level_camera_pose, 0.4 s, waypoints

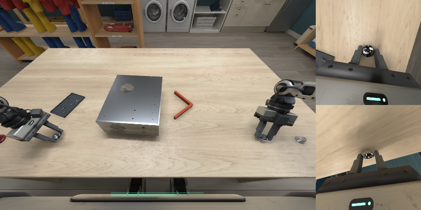R 455 467 191, -14 84 -53, 97 0 -25, 35. L -440 466 193, 31 95 -4, -12 0 -99, 35. Base. Head 0 52. Camera 492, 0 79 61, 100 0 0
R614617298486584447597500475035 L390617298531595496488500401035 B500500500 E500500

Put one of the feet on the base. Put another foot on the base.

R592595299485583447596500473032 L410590311531595497490500401032
